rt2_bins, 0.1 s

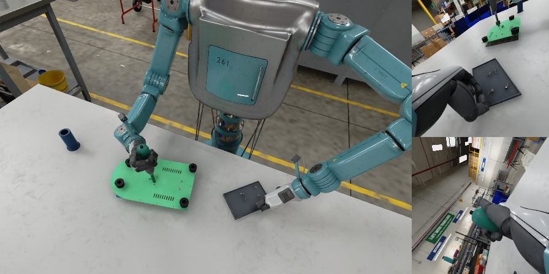R 507 -77 990, -14 88 45, 98 19 -7, 0, tips 65 96 79, 21 34 79, 5 30 63. L 403 243 767, -16 -22 -96, -82 58 0, 1, tips 18 -35 106, 18 -58 108, 6 -43 74. Base. Camera 790 129 1490, -61 -19 -77, -38 92 7

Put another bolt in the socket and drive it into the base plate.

0 127 128 128 129 126 128 255 128 128 128 128 128 128 128 128 128 128 128 128 128 128 128 253 128 128 128 128 128 128 128 128 128 128 128 128
